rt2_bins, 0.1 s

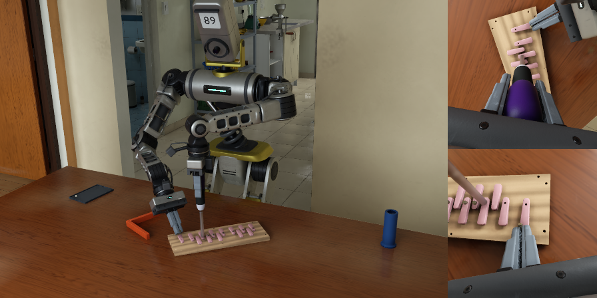R 550 73 31, 35 57 -74, 85 -53 0, 2. L 542 156 182, 0 0 -100, -96 -27 0, 34. Base. Camera 1817 891 829, -84 -43 -33, -45 89 -2

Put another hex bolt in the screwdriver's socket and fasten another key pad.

0 129 128 127 128 128 128 247 128 128 128 128 128 128 199 128 128 128
